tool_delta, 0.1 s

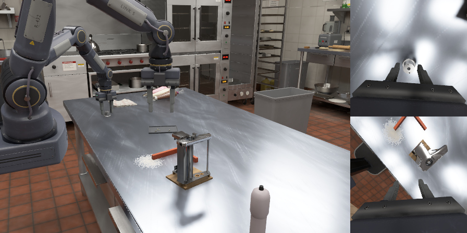R -43 253 905, -1 100 0, 100 1 -6, 53. L -399 502 1720, -1 100 0, 76 1 65, 47. Base. Camera 529, 0 30 96, 100 0 0

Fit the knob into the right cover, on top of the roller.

R500500500 L500500500500500500460 B500500500
